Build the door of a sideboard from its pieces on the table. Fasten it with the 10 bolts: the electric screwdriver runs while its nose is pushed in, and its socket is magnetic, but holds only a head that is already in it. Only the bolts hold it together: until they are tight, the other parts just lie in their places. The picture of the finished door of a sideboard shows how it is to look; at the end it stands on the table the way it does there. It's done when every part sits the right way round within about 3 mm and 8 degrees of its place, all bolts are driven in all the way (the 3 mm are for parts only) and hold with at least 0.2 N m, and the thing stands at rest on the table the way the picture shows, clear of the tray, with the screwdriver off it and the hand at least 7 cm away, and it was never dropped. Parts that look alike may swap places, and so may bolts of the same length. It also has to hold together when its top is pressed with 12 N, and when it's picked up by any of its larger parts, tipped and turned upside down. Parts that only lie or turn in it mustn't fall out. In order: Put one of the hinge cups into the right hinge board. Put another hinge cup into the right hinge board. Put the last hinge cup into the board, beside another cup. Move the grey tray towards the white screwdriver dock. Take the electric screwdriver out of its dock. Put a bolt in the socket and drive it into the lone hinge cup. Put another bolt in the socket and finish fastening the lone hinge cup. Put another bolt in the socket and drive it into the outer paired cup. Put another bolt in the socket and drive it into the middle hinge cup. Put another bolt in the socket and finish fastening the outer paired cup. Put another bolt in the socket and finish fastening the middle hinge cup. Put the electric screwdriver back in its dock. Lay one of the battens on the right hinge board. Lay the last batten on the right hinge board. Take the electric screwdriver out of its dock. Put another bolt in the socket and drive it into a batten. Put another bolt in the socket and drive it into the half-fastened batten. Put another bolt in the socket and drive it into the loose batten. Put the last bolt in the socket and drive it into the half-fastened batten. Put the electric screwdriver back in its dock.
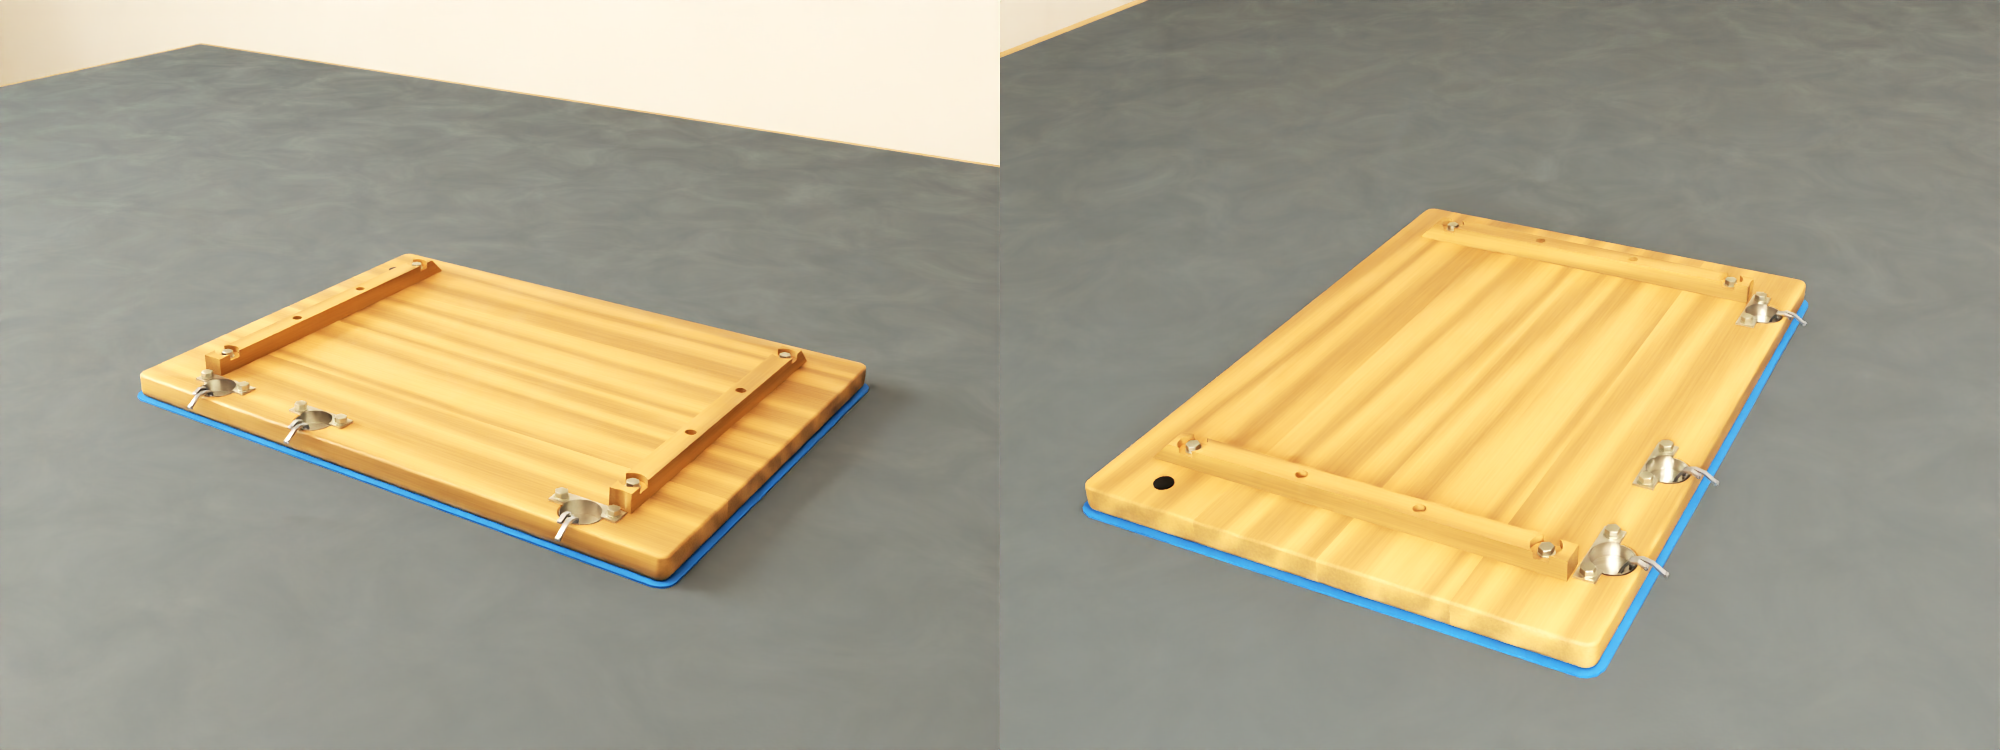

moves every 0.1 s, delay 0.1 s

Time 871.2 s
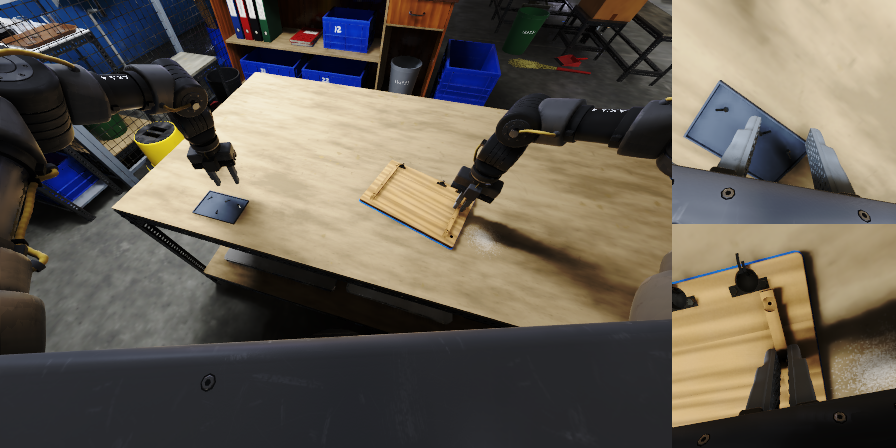C557 R595640356500600500582500442009e627544312 L414631375500600499599500515046e396537321

R499502500499500501500
R500502499
hold
R501502499
hold
R500502500
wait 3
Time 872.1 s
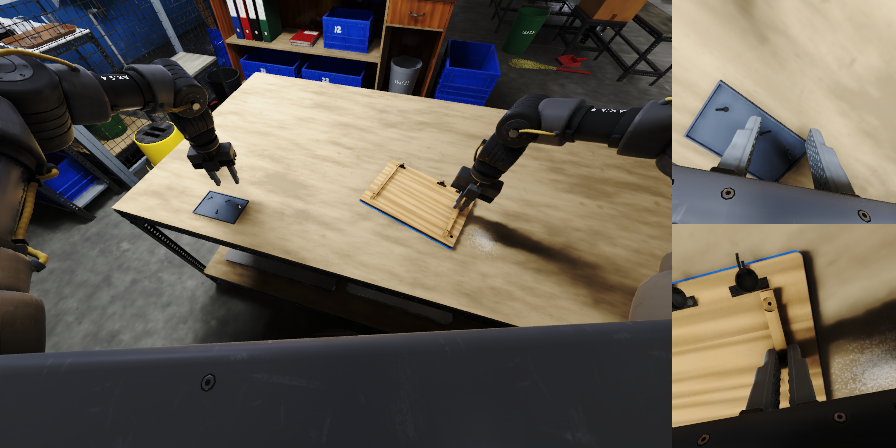C557 R595640356500600500582500442009e627544312 L414631375500600499599500515046e396537321

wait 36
R500502500499500501515
R500502500499500501513
hold
hold
hold
R500498500
